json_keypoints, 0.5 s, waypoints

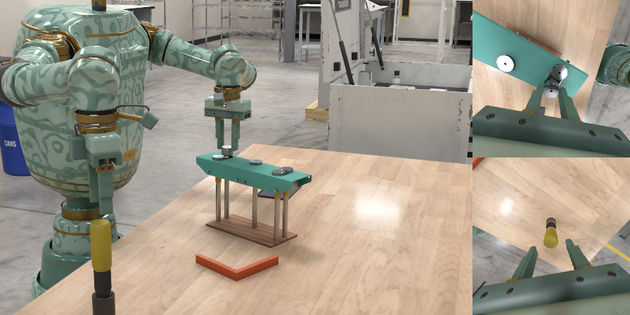R 459 -662 265, 0 0 -100, 71 -71 0, 56. L 437 -3 204, 0 0 -100, -99 13 0, 30. Base. Camera 1033 -1607 635, -32 91 -26, 94 34 1
{"right": {"points": [458.5, -661.9, 385.0, 431.9, -634.6, 265.0, 485.6, -688.6, 265.0]}, "left": {"points": [436.5, -3.0, 324.4, 412.0, 0.4, 204.3, 461.7, -6.1, 204.5]}, "base": [0.0, 0.0, 0.000]}

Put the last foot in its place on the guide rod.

{"left": {"points": [436.5, -4.0, 317.3, 417.0, -1.3, 197.2, 456.8, -6.5, 197.3]}, "base": [-0.1, -0.1, 0.000]}
